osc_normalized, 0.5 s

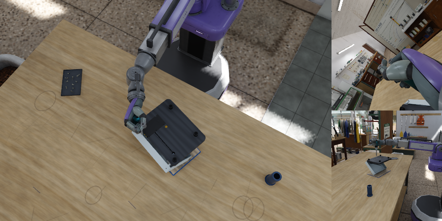R 785 235 347, 28 96 3, 96 -28 -4, 0, tips 38 65 101, 19 32 74, 5 29 74, -8 25 71, -22 30 73. Base. Camera 1023 477 1300, -33 -22 -92, -53 85 -2

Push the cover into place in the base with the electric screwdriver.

[-0.002, 0.002, -0.030, 0.000, 0.000, 0.000, 1.00, 0.000, 0.000, 0.000, 0.000, 0.000, 0.000, 0.000, -0.006, 0.000, 0.000, 0.000, 0.000, 0.000, 0.000, 0.000, 0.000, 0.000, 0.000]
